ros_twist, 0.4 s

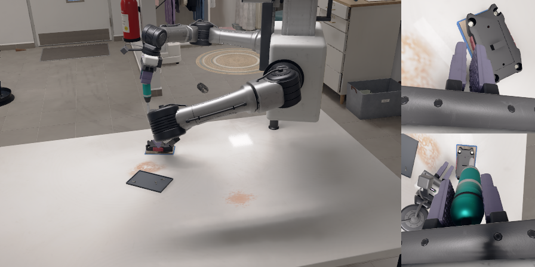R 567 -49 311, 25 10 -96, 36 -93 0, 32. L 510 21 71, 64 -31 -71, -42 -91 2, 9. Base. Camera 62 1579 948, 16 -87 -46, -99 -17 -2

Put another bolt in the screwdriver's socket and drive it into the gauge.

right_twist: {linear: {x: 0.000, y: 0.000, z: 0.000}, angular: {x: 0.00, y: 0.00, z: 0.00}}
right_gripper: {position: 0.000}
left_twist: {linear: {x: -0.018, y: 0.071, z: -0.009}, angular: {x: 0.11, y: 0.90, z: 1.26}}
left_gripper: {position: 0.009}
cmd_vel: {linear: {x: 0.000, y: 0.000}, angular: {z: 0.000}}
